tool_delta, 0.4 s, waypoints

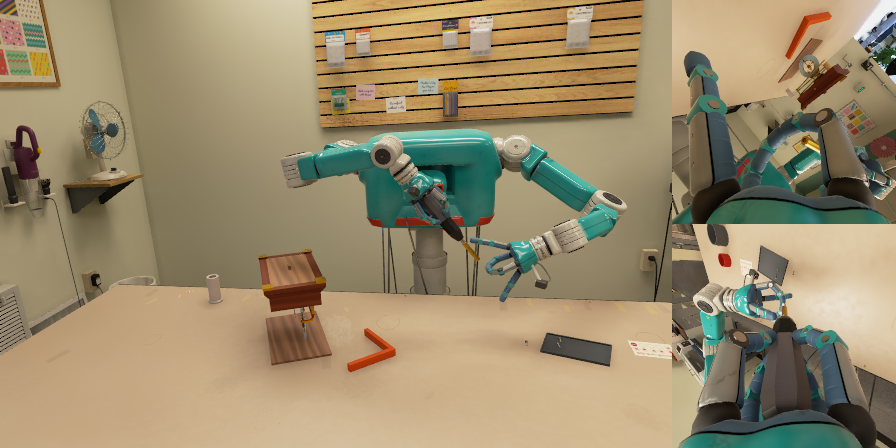R 247 320 1169, 61 79 -10, -43 43 80, 25, tips 0 -19 122, 19 0 122, 0 19 123, -17 0 122. L 357 469 1149, -89 42 15, -17 -1 -99, 0, tips 0 5 110, 89 0 114, 0 -5 110, -88 0 115. Base. Camera 643, -2 27 96, 100 7 0

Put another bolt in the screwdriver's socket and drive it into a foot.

R497499520500500500485t500524485i468502478m501464474r530502480 L500500500t500500501i502500498m500502499r501500501 B500500500
